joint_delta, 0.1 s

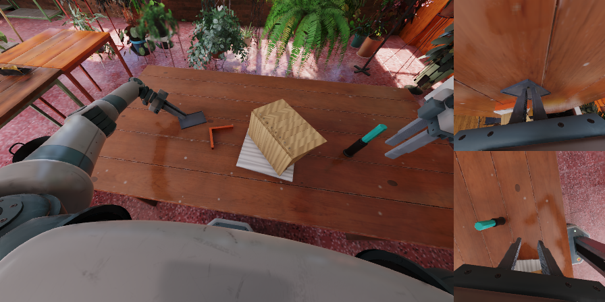R joints 106 80 -98 121 -83 96 -27, 453 -458 258, 0 0 -100, -93 36 0, 44. L joints 59 39 -61 36 119 -85 76, 706 352 24, 1 -76 -65, 100 2 0, 12. Torso joints 700. Base. Camera 124 10 651, 52 8 -85, 15 -99 0

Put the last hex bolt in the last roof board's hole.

L500496500491499499495500 B500500500
